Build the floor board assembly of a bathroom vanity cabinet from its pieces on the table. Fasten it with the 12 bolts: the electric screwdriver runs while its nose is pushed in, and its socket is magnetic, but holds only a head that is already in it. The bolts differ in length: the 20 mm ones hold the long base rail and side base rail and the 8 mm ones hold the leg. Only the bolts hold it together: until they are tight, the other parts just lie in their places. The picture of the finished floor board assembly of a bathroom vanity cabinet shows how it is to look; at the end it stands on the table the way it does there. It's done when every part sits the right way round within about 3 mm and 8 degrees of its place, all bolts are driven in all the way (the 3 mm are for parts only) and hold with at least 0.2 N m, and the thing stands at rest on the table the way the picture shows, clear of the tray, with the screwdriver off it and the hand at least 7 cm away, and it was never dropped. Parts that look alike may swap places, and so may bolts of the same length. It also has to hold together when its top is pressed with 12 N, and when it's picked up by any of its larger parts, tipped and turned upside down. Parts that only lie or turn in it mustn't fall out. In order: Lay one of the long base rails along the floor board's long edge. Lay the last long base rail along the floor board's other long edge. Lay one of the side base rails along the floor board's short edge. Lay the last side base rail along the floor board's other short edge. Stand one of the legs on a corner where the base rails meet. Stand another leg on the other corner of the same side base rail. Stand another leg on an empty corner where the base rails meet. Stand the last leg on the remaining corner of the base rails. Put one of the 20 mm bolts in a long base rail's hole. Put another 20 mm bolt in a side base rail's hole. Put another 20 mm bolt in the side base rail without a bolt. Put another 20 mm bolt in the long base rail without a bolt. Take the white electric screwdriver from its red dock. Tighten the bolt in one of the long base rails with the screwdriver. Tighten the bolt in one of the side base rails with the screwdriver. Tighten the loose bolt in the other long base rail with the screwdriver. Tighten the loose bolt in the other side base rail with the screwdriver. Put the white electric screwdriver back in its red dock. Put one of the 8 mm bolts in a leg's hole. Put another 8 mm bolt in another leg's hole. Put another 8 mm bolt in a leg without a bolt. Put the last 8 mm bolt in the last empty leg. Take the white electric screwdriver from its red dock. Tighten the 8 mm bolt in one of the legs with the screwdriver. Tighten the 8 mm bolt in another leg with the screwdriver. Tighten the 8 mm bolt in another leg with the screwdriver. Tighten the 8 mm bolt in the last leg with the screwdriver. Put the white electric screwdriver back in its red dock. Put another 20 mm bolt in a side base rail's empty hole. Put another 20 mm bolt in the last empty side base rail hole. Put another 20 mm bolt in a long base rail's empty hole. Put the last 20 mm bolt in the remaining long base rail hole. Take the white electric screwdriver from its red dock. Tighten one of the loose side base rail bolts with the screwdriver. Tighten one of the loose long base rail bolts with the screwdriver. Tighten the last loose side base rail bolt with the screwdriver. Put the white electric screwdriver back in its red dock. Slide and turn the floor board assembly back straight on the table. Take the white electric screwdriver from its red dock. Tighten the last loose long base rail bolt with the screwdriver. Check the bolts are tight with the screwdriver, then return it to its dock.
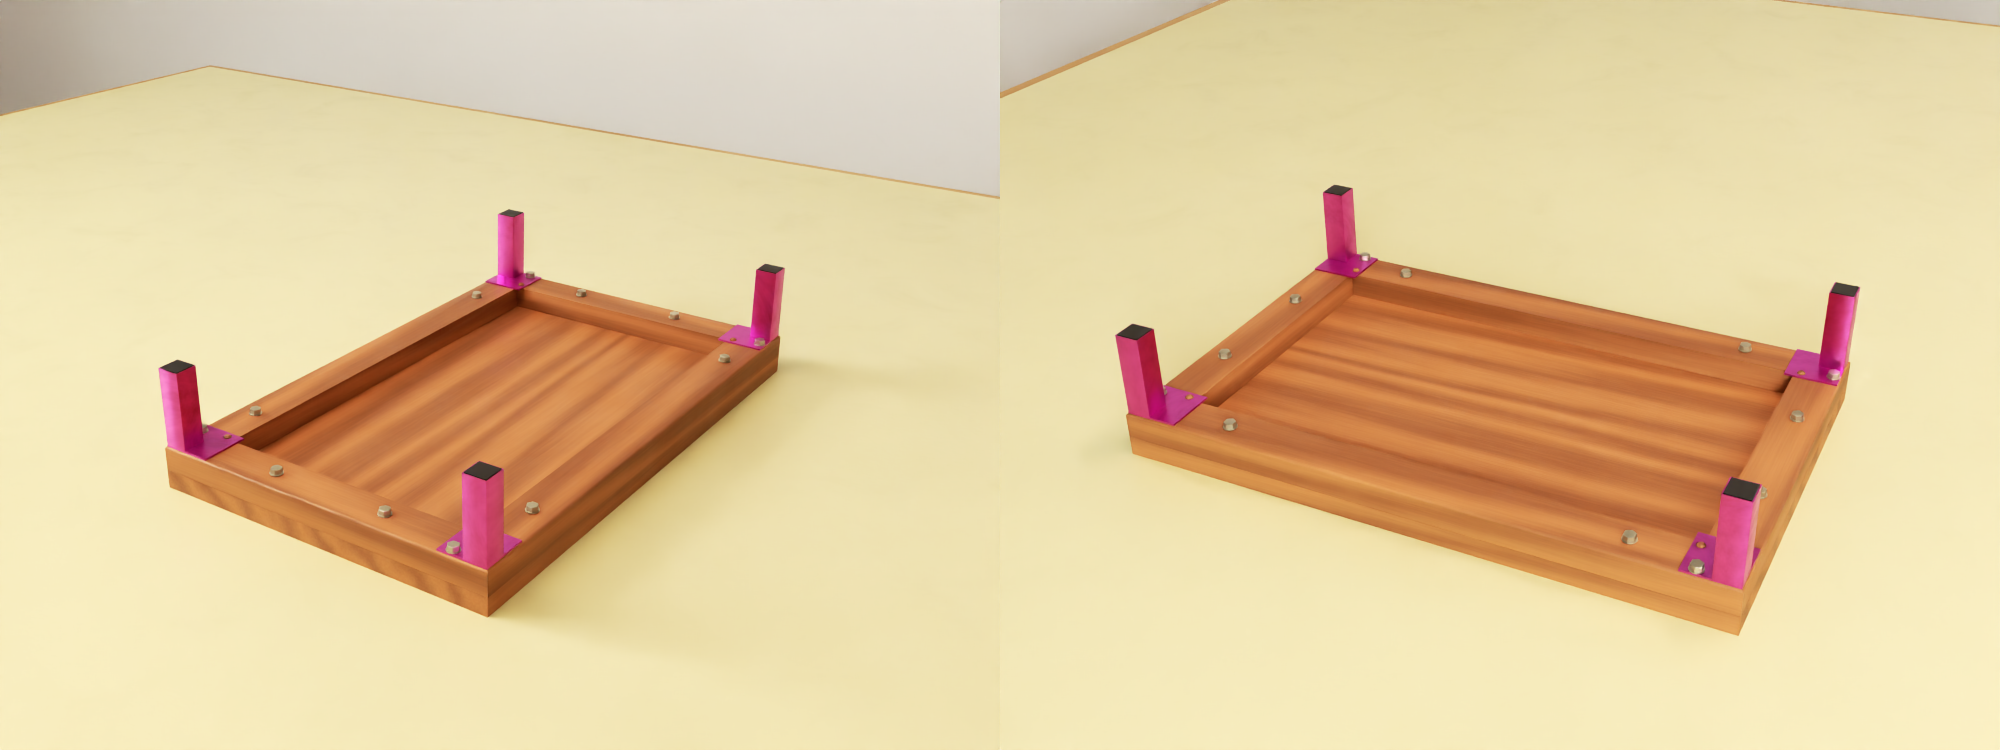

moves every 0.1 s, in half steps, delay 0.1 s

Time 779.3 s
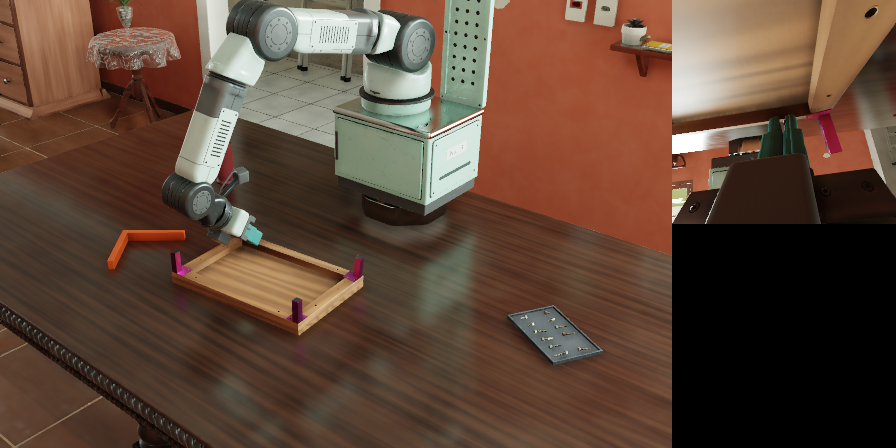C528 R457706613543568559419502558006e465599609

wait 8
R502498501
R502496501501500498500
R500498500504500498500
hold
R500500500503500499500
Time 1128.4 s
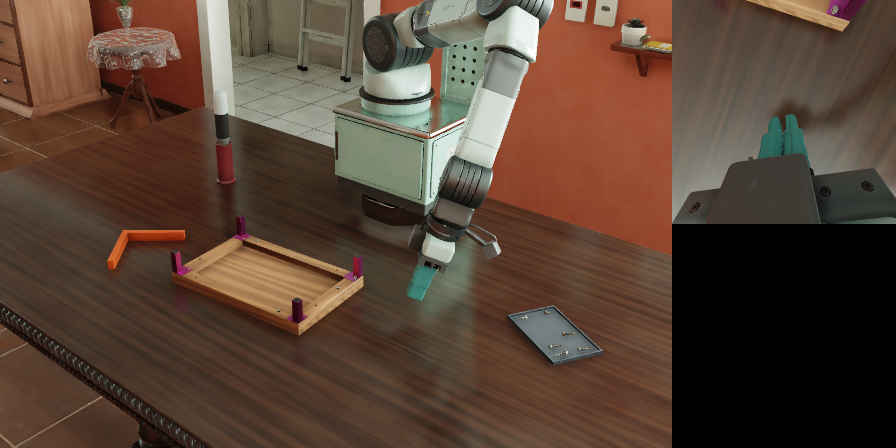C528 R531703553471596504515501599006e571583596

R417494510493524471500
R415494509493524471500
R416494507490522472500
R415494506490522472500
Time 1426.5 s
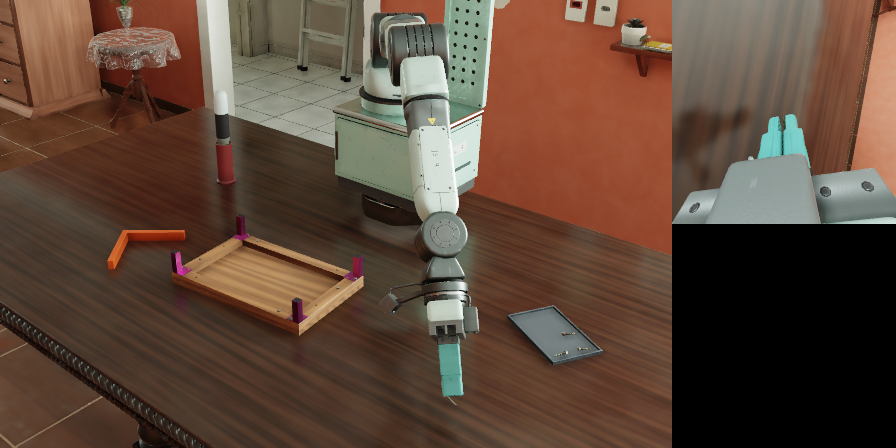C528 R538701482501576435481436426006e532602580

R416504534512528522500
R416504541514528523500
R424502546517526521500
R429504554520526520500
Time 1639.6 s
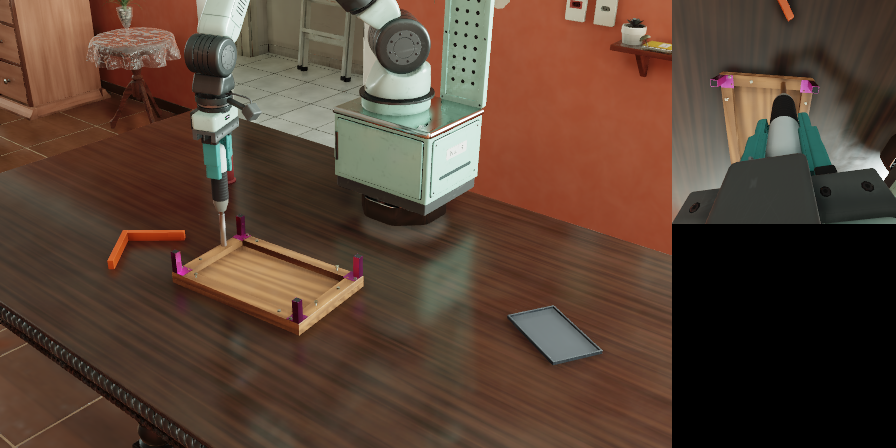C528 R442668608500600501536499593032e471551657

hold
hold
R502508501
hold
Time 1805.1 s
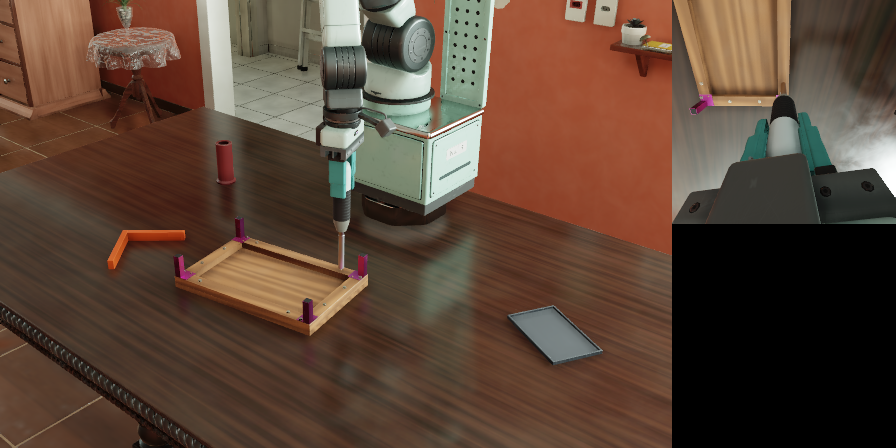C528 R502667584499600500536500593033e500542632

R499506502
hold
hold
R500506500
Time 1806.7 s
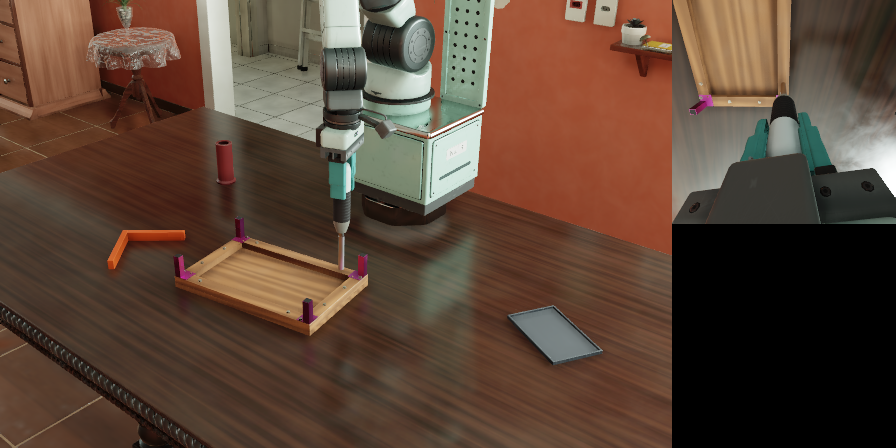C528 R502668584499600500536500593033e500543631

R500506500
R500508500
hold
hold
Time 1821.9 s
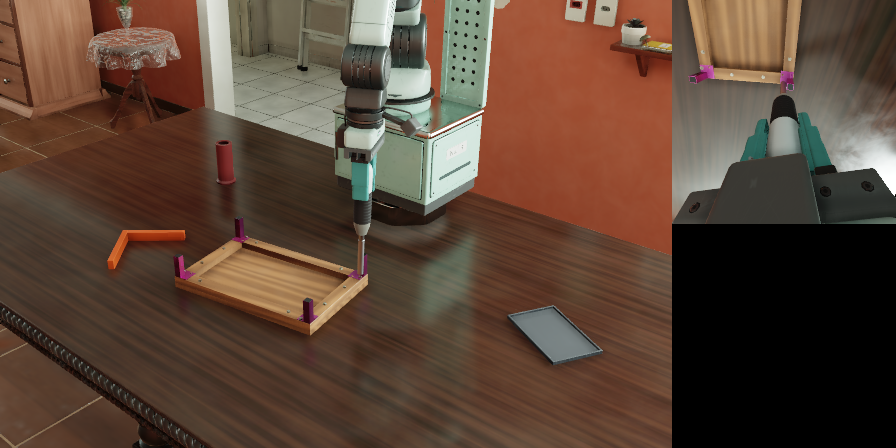C528 R511665577499600499529501596033e524541624

R500506500
R500506500
R500506500
R500506500
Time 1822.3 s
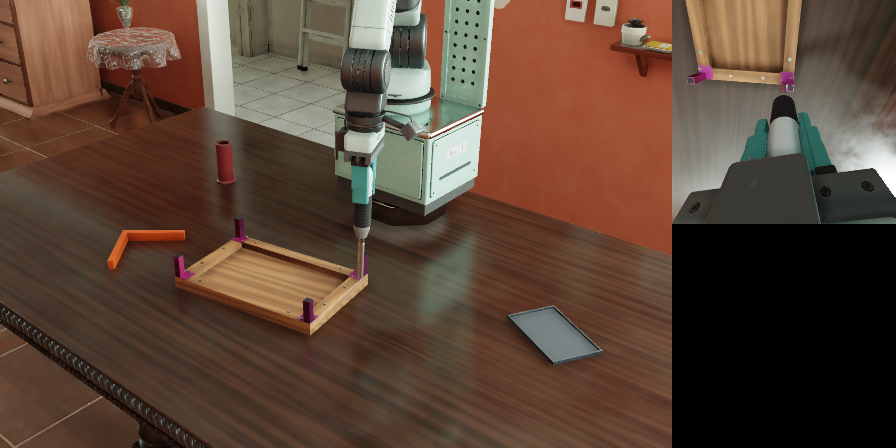C528 R511666577499600499529501596033e524541622

R500508500
hold
hold
R500506500
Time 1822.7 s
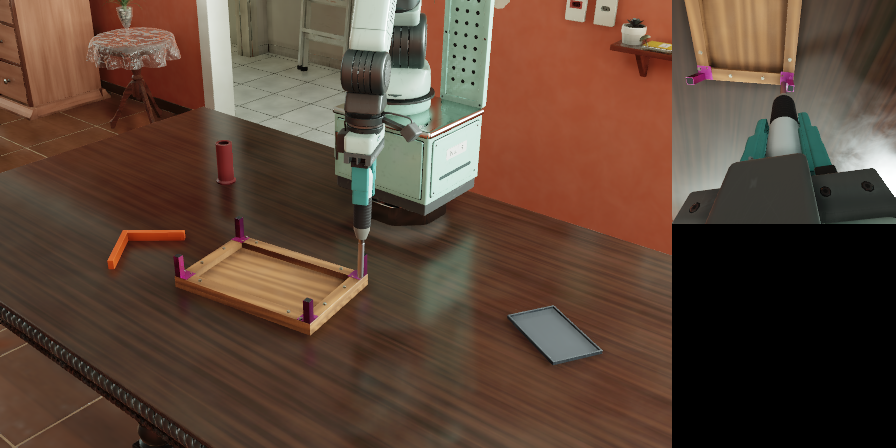C528 R511667577499600499529501596033e524542622

hold
R500506500
R500506500
R500506500
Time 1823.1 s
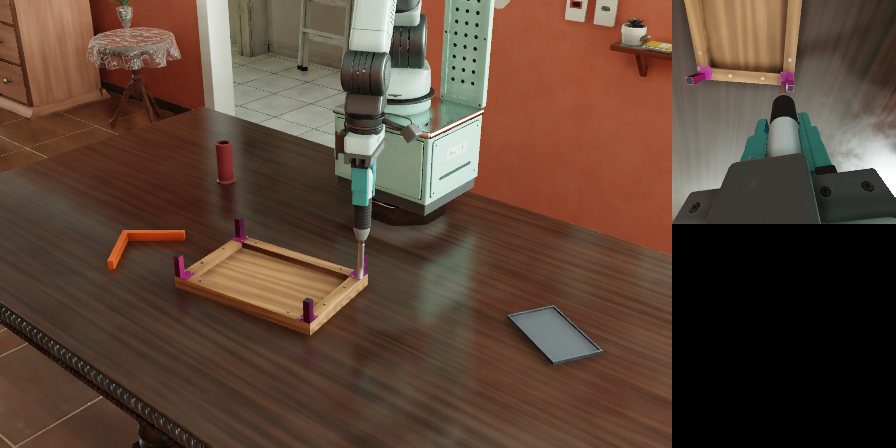C528 R511667577499600499529501596033e524542622

R500506500
R500508500
hold
hold
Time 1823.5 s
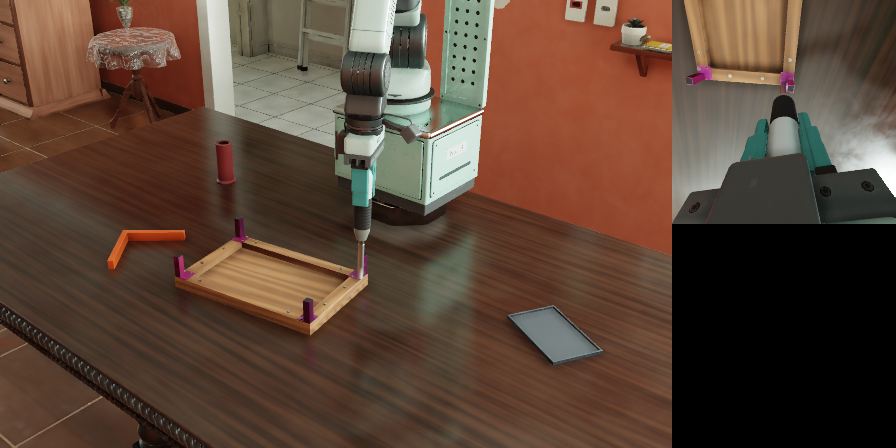C528 R511668577499600499529501596033e524542621

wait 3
Re518504490
R500504500500498500500
R500500500500494500500
R500484500500490500500
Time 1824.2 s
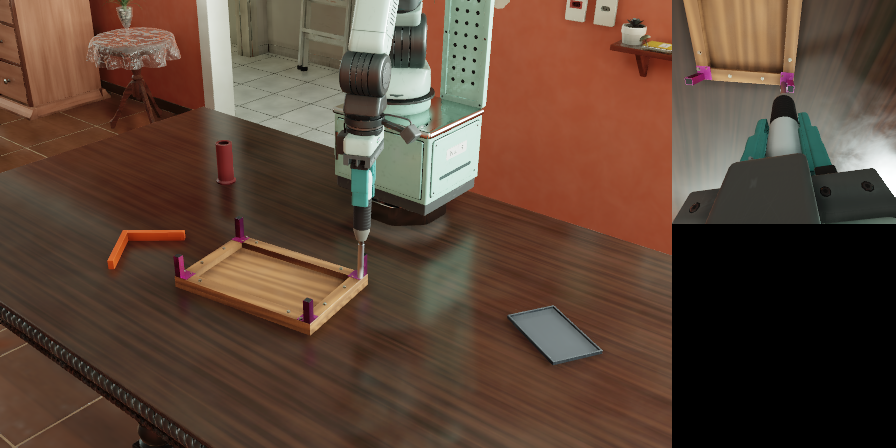C528 R511668576499600499529501596033e526542621

R499446497500490500500
R498418496
R498424496498496499500
R500454500
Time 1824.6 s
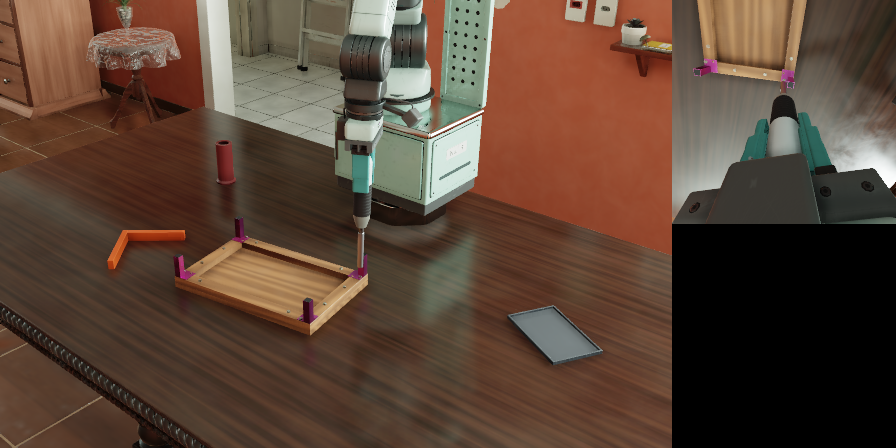C528 R511658576500600499523501597033e527538627

R502480501
hold
hold
hold
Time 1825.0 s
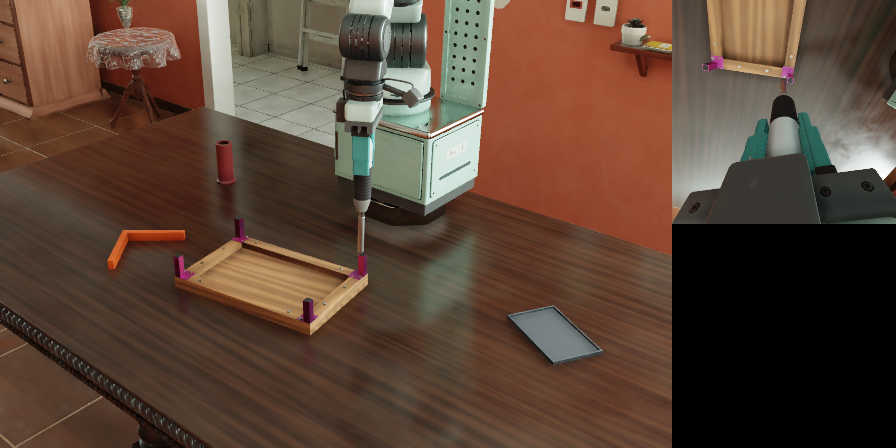C528 R511653576500600499522501597033e527536632

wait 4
R498500496500498500500
R493504493500494500500
R485510486500488500500
R480516480500482500500
R476522475501478498500
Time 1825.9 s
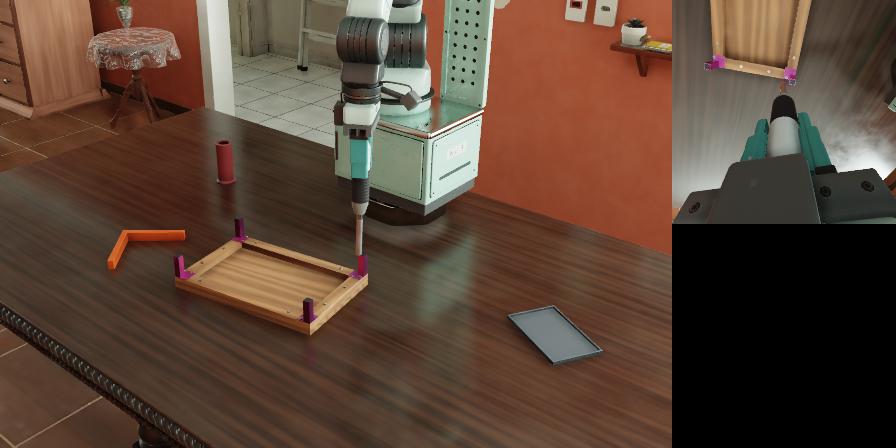C528 R509654575500600499518501598033e526537630

R474524474501476498500
R478528476501478498500
R482528481500482500500
R488526490500488500500
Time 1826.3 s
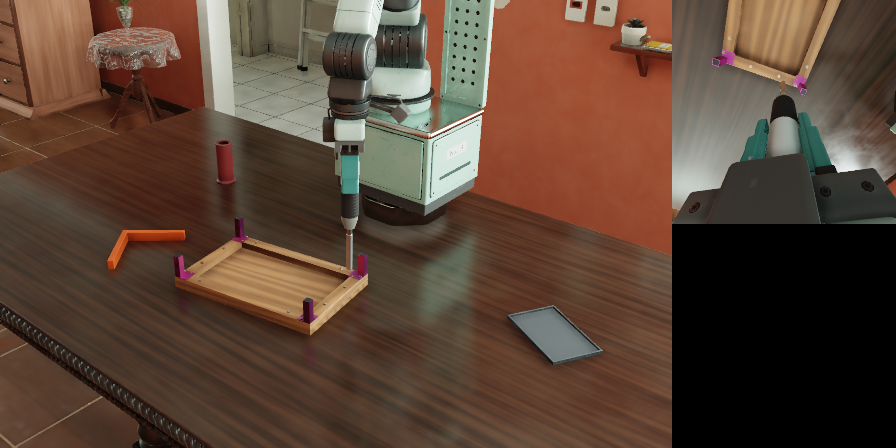C528 R505659570501600500502500600033e522542623

R493520496
R497514498
R498508499
R498504499
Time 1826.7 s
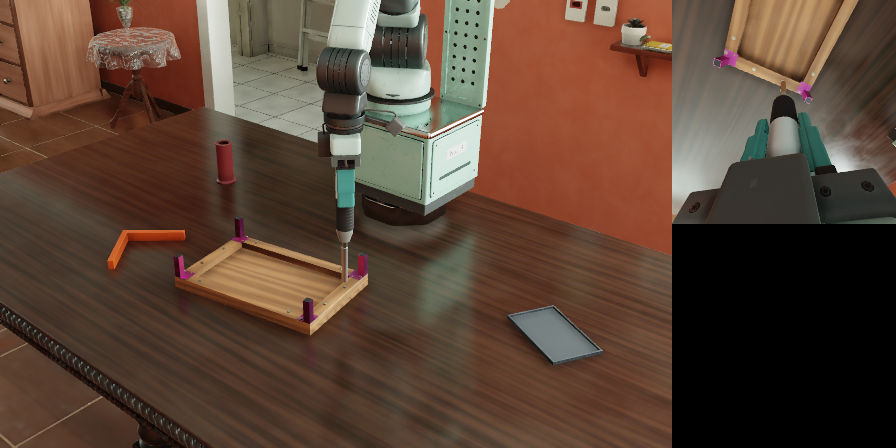C528 R503664568501600500497500600033e520544619

hold
R500498500
hold
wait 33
R500502500
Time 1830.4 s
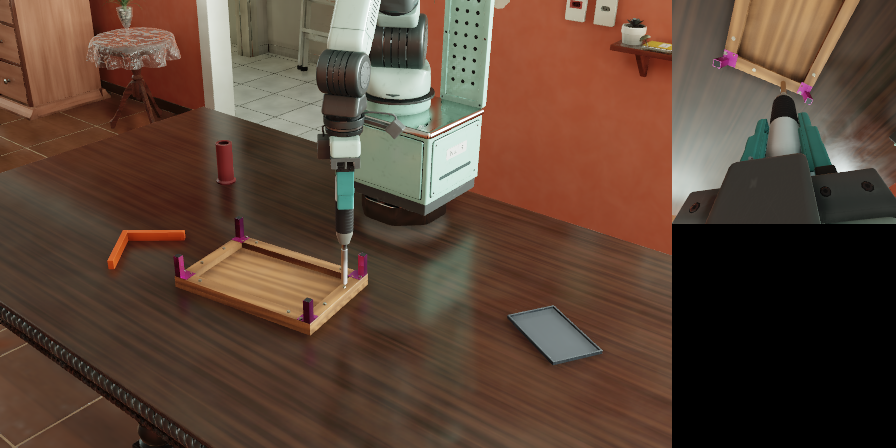C528 R503665568501600500497500600033e520545618

R500504500
R500504500
R500504500
R500506500
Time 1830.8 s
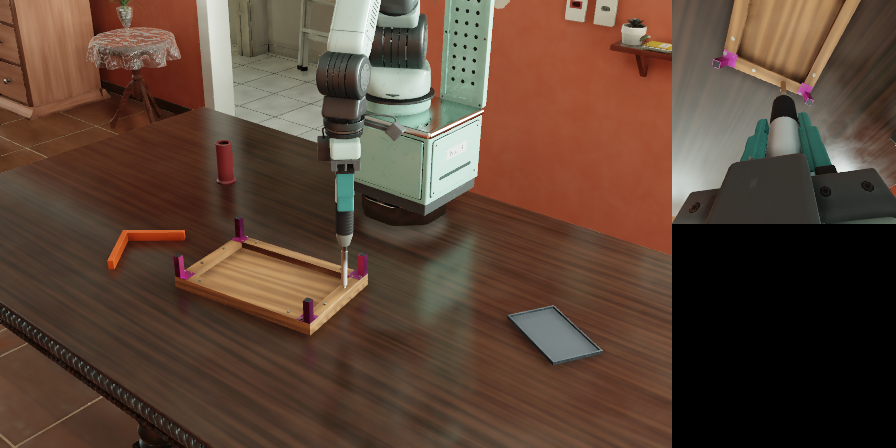C528 R503666568501600500497500600033e520545618

R500506500
R500506500
R500506500
R500506500
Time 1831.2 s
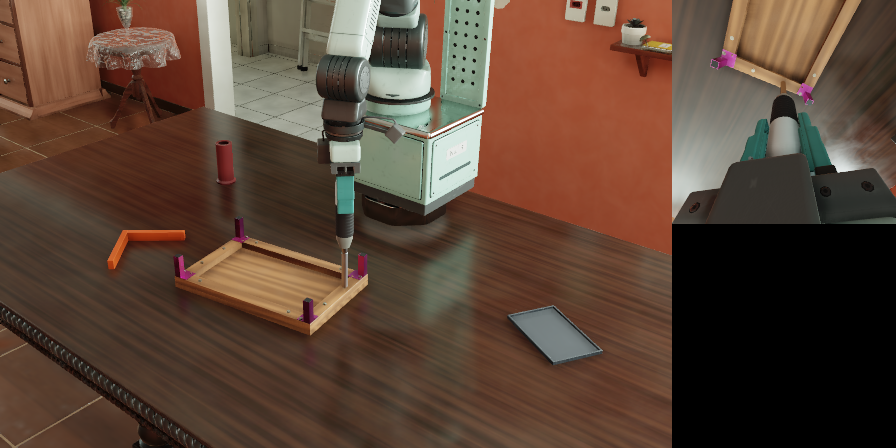C528 R503667568501600500497500600033e519546617

hold
R500506500
hold
R500506500
hold
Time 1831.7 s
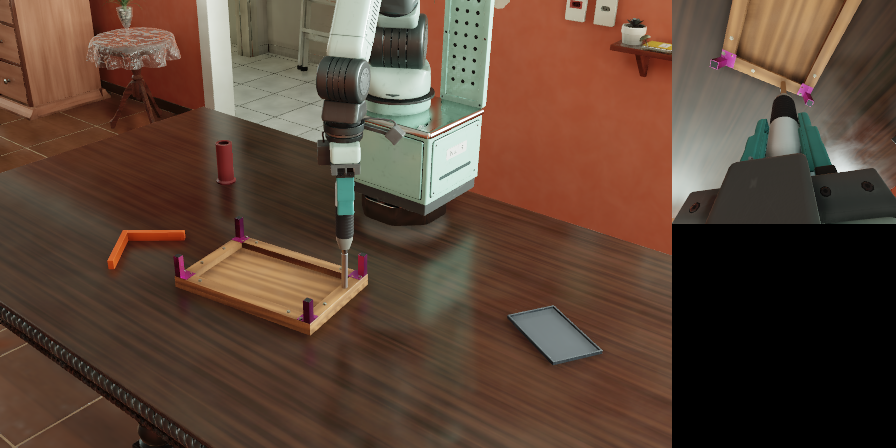C528 R503667568501600500497500600033e519546616

R500506500
hold
R498508499
hold
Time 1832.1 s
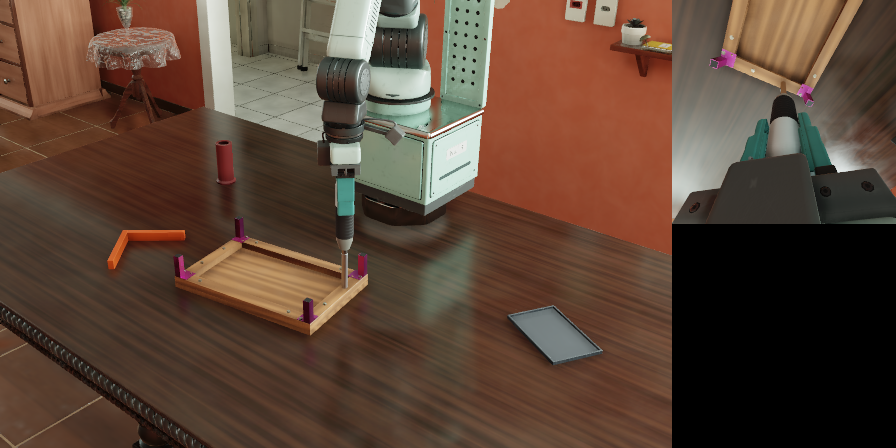C528 R503668568501600500496500600033e519546616

R500506500
hold
hold
hold
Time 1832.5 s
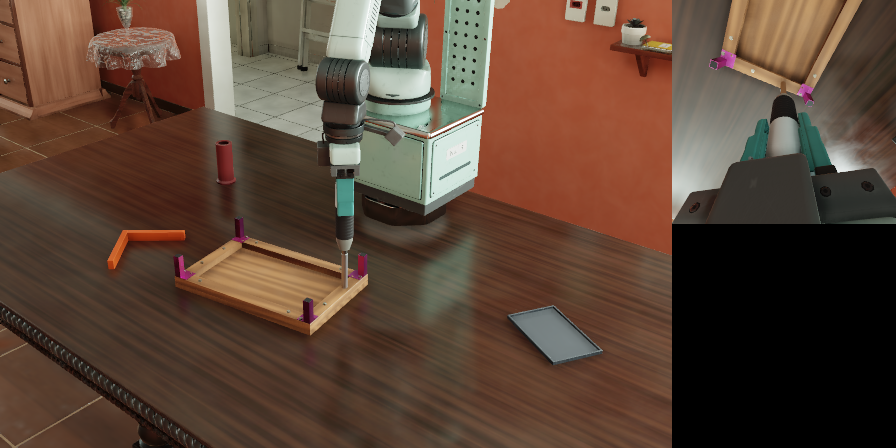C528 R503668568501600501497500600033e519546616

Re509504494
hold
R500502500499496502500
R500494500499490502500
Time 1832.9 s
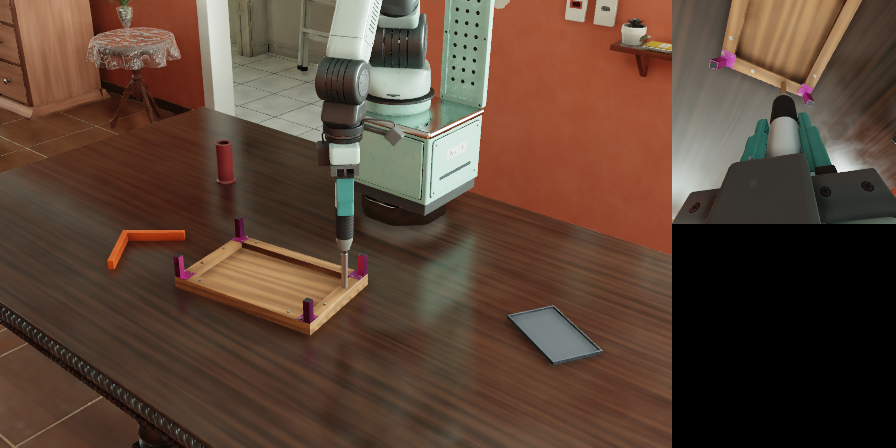C528 R503668568502600500497500600033e520546616

R498458499500490500500
R498418499500492500500
R499416497
R500444500
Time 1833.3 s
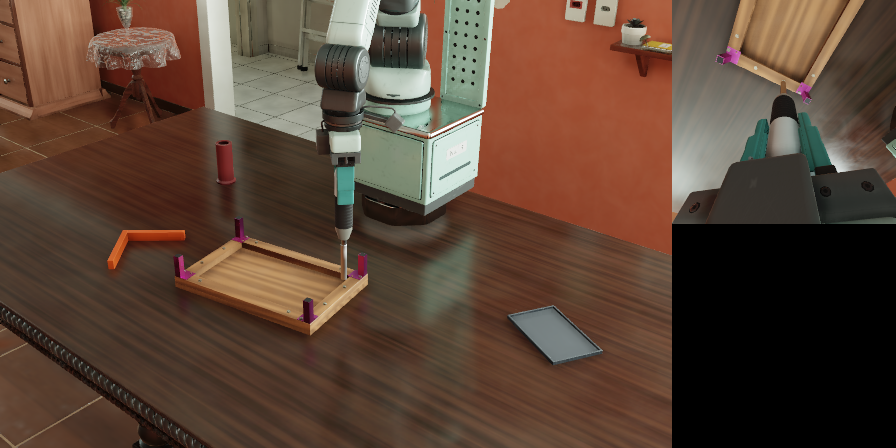C528 R502660568501600501491500600033e521543621

R500476500500498500500
hold
hold
hold
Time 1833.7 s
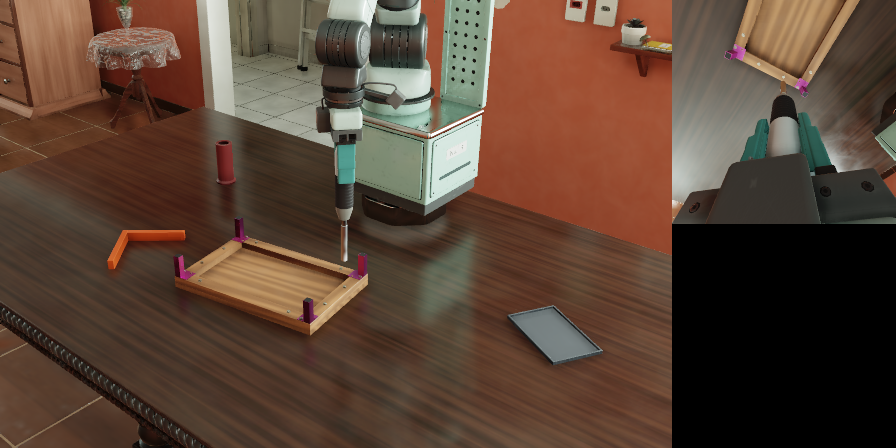C528 R503653568501600500489500599033e522540625

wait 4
R496500495500498500500
R492504487500494500500
R485512476500488500500
R480516465500482500500
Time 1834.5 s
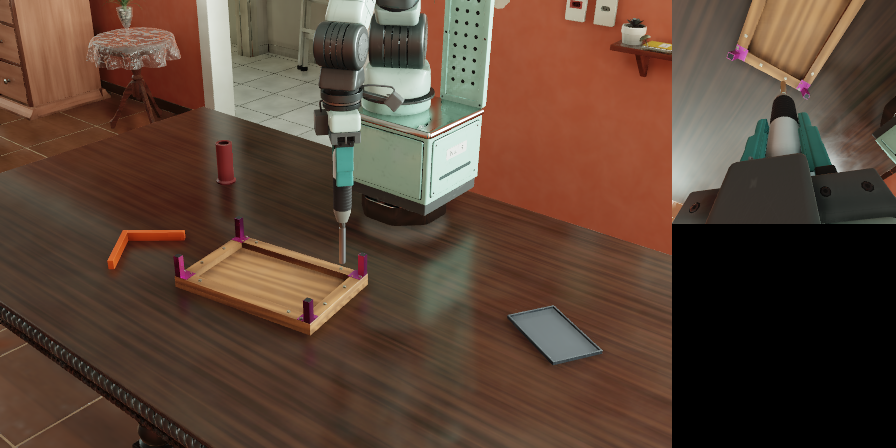C528 R501654566501600501487500599033e522541624

R475522455500476500500
R471528450498474499500
R475532458497478501500
R480530468499484502500
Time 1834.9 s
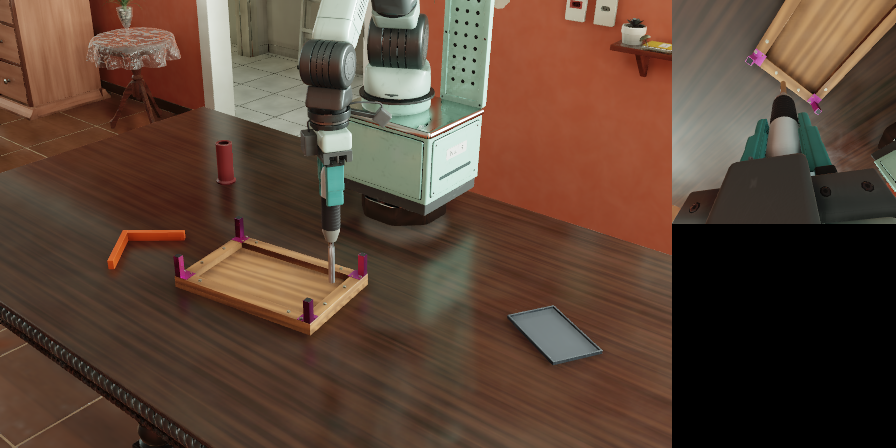C528 R496659557502600501470500596033e517547616

R489526481500490500500
R494522491500496500500
R499514497
R500508500
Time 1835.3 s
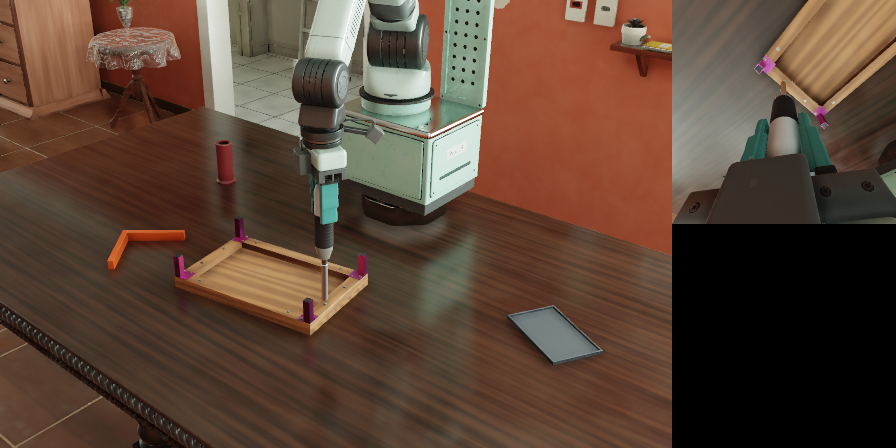C528 R494665553501600500465500593033e514552610

hold
hold
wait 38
R501498503
R499498504
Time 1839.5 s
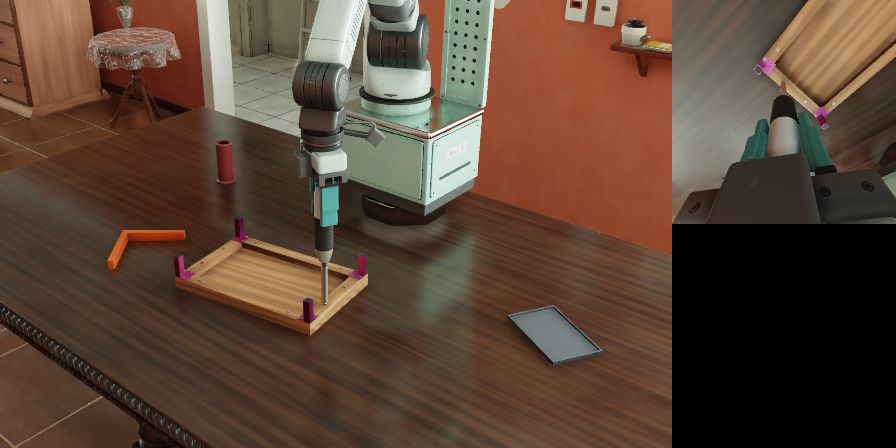C528 R494665553501600500465500594033e514552610

hold
hold
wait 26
R500502500
R500504500
